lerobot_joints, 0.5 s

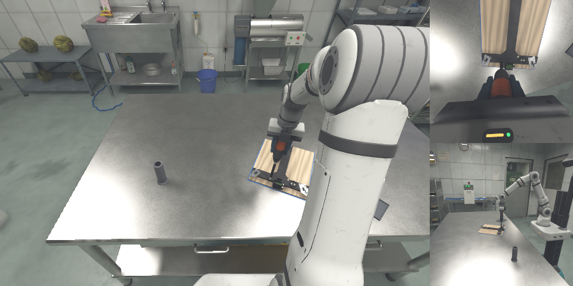R joints 10 21 108 0 50 6, 543 -81 193, 0 0 -100, -27 -96 0, 36. Torso joints 455. Base. Head 0 43. Camera 7 151 731, 73 1 -69, 1 -100 0
{"j1.pos": 9.5, "j2.pos": 21.4, "j3.pos": 108.4, "j4.pos": 0.1, "j5.pos": 50.2, "j6.pos": 5.9, "grip.pos": 32, "t1.pos": 455.0, "forward.pos": 0.0, "left.pos": 0.0, "turn_left.pos": 0.0, "pan.pos": 0.5, "tilt.pos": 43.3}

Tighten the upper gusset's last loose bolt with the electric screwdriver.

{"j1.pos": 9.4, "j2.pos": 22.1, "j3.pos": 109.3, "j4.pos": -0.1, "j5.pos": 48.8, "j6.pos": 6.1, "grip.pos": 0, "t1.pos": 455.1, "forward.pos": -0.1, "left.pos": 0.0, "turn_left.pos": 0.0, "pan.pos": 0.5, "tilt.pos": 43.3}
